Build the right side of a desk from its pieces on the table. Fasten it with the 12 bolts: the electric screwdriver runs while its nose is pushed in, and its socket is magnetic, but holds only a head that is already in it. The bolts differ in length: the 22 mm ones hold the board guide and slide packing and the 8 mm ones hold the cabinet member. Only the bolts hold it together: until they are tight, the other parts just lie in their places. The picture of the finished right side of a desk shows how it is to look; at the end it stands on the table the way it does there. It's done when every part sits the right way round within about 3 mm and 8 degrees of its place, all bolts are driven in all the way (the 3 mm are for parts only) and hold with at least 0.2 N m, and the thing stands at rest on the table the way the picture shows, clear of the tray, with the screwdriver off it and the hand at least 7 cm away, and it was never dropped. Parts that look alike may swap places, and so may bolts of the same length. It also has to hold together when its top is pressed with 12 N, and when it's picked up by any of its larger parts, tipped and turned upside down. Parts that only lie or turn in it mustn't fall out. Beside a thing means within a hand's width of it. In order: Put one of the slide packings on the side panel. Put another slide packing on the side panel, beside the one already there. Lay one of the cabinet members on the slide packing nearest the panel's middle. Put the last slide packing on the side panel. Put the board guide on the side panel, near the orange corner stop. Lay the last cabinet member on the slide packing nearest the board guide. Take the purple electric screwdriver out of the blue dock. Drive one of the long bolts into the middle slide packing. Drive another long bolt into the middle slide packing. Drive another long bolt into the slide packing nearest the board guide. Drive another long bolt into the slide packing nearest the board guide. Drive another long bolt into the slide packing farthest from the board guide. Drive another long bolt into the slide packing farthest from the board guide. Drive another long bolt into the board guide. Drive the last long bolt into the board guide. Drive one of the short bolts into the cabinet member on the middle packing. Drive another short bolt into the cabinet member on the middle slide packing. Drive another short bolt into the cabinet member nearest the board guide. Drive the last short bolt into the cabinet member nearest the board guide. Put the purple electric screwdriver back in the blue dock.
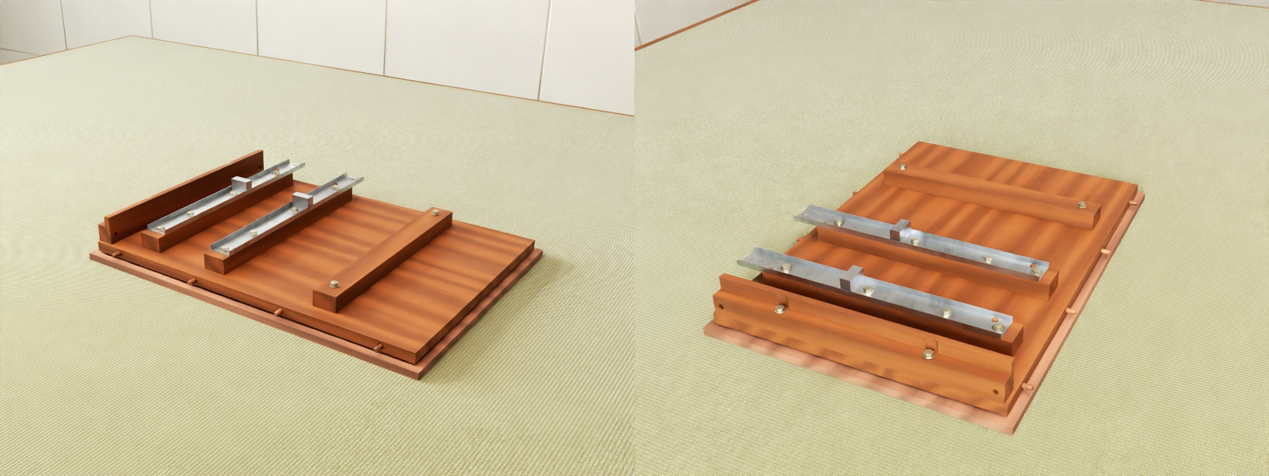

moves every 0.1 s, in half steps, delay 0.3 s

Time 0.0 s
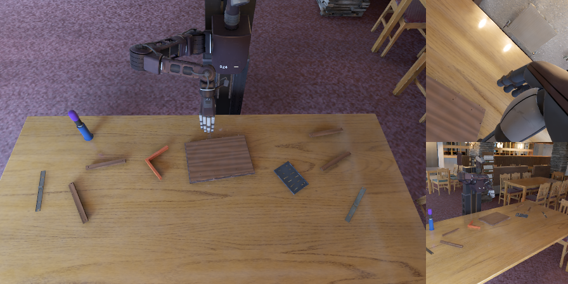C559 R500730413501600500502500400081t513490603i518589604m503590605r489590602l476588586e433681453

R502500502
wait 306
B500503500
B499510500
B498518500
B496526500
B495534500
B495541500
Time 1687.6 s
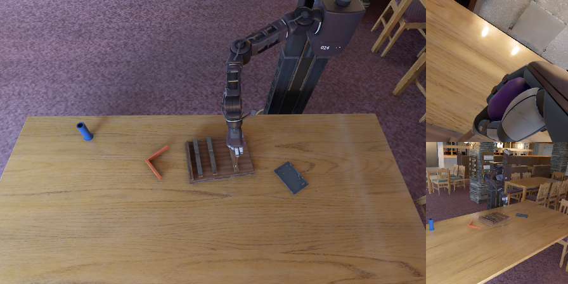C559 R530745388519598499493500400021t513522604i520554605m505558605r491536547l482535542e532694478

hold
hold
hold
hold
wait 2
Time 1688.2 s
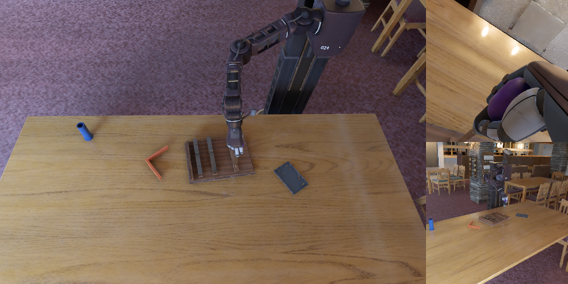C559 R530745388519598499493500400021t513522604i520554605m505558605r491536547l482535542e532694478

hold
hold
hold
hold
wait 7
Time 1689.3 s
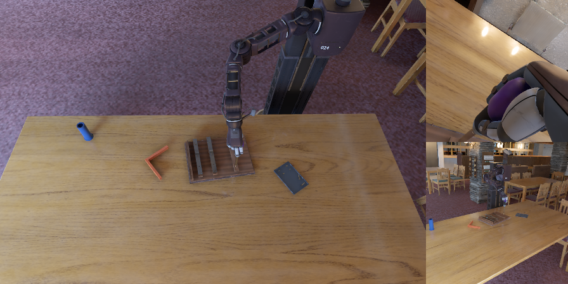C559 R530745388519598499493500400021t513522604i520554605m505558605r491536547l482535542e532694478

hold
hold
Rt499515496
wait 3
Rt501515495
hold
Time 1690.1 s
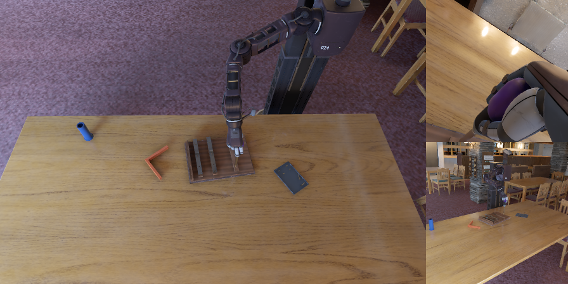C559 R530745388519598499493500400021t512522604i520554605m505558605r491536547l482535542e532694478

hold
Rt501515496
hold
hold
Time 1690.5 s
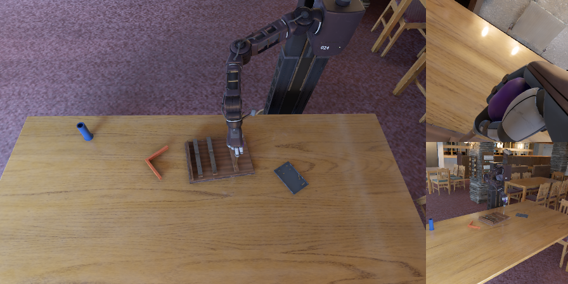C559 R530745388519598499493500400021t513522604i520554605m505558605r491536547l482535542e532694478

hold
hold
hold
hold
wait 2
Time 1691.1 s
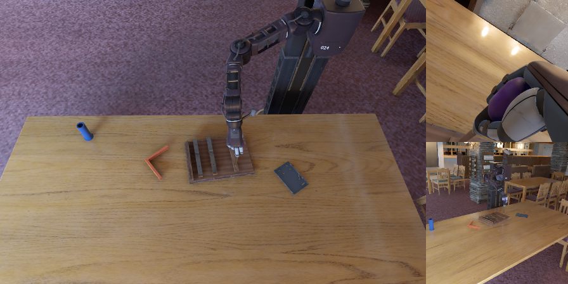C559 R530745388519598499493500400021t513522604i520554605m505558605r491536547l482535542e532694478

hold
hold
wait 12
Rm499490496
hold
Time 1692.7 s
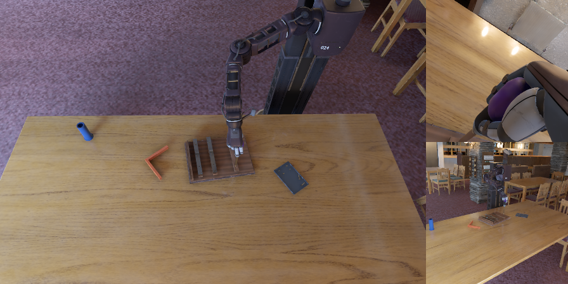C559 R530745388519598499493500400021t513522604i520554605m505558605r491536547l482535542e532694478

Rm500490496
hold
hold
hold
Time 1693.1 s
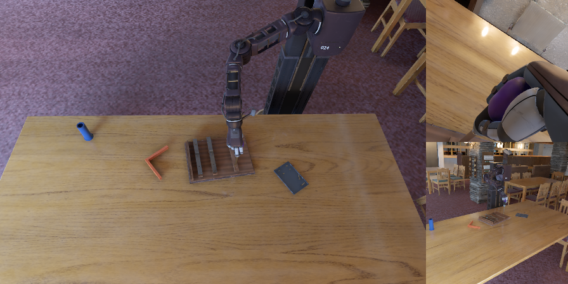C559 R530745388519598499493500400021t513522604i520554605m505558605r491536547l482535542e532694478

hold
hold
hold
hold
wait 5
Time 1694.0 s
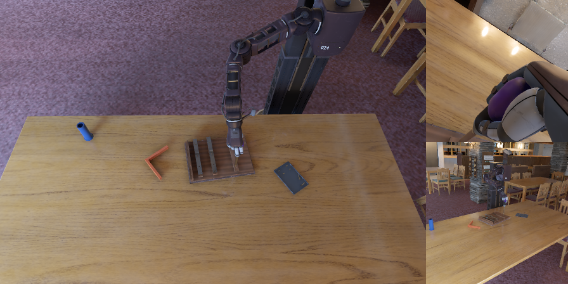C559 R530745388519598499493500400021t513522604i520554605m505558605r491536547l482535542e532694478

hold
hold
hold
hold
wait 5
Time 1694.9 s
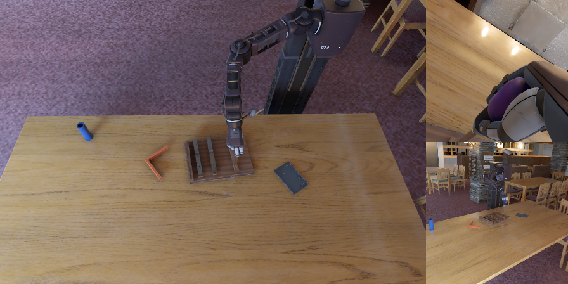C559 R530745388519598499493500400021t513522604i520554605m505558605r491536547l482535542e532694478

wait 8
R504496502t501515496
R506496504
R508496504
R508498504
R512500504
R512502504
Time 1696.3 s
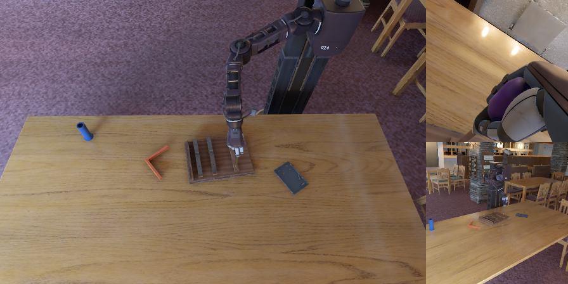C559 R531745388519598499493500400021t513522604i520554605m505558605r491536547l482535542e532694478

R510502504
R506502502
R504502502
R504502502
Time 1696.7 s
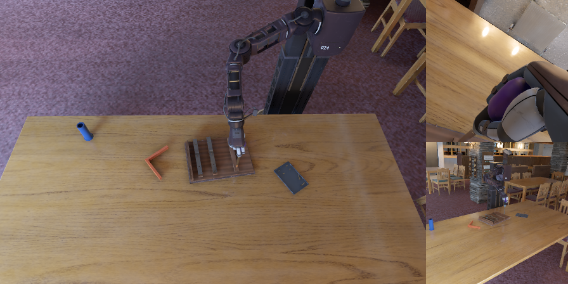C559 R533746388519598499493500400021t513522604i520554605m505558605r491536547l482535542e532694479

R502500502
R502500500
R502500500
R502500502
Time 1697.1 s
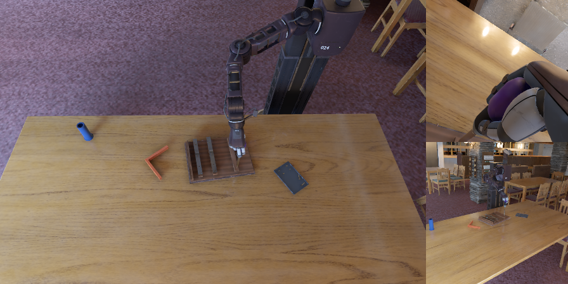C559 R533747388519598499493500400021t513522604i520554605m505558605r491536547l482535542e532694478

R502500502
R500500502
R502500502
R502502502
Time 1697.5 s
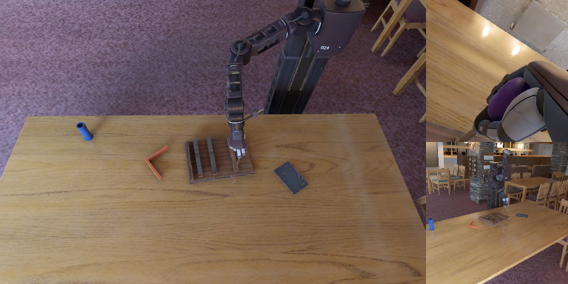C559 R533748388519598499493500400021t513522604i520554605m505558605r491536547l482535542e532695478

R504502502
R502504502
R502496502
hold
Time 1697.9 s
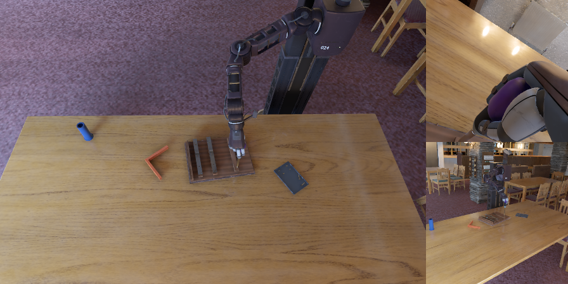C559 R533749388519598499493500400021t513522604i520554605m505558605r491536547l482535542e532695478

hold
hold
hold
hold
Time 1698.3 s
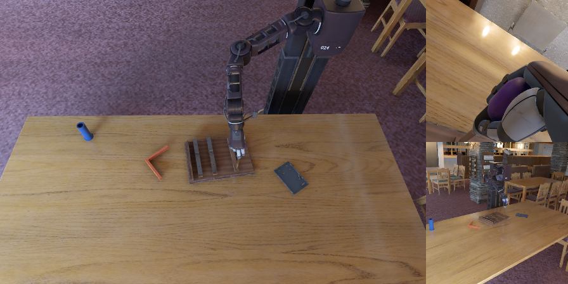C559 R533749388519598499493500400021t513522604i520554605m505558604r491536547l482535542e532695478

hold
hold
Rt500515496
hold
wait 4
